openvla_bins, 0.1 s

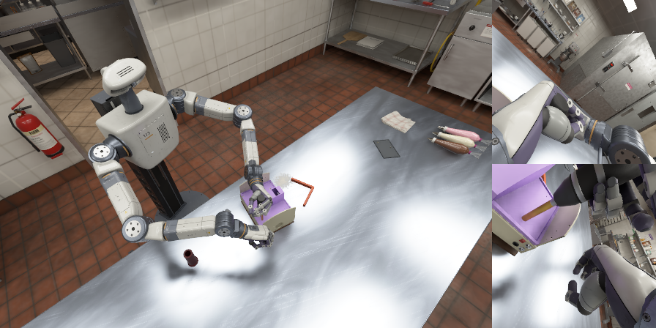R 78 336 976, 33 84 42, 91 -40 8, 4, tips 18 33 107, 18 61 108, 6 44 74, -10 40 65, -22 39 60. L 37 194 931, -45 70 -56, -89 -27 37, 0, tips 18 -29 123, 22 -41 122, 5 -41 122, -10 -39 74, -22 -37 73. Base. Camera 1075, -7 -66 -75

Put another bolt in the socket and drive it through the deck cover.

128 128 128 128 128 128 12 128 128 128 128 128 128 128 128 128 128 128 128 128 128 128 128 128 128 128 128 128 0 128 128 128 128 128 128 128 128 128 128 128 128 128 128 128 128 128 128
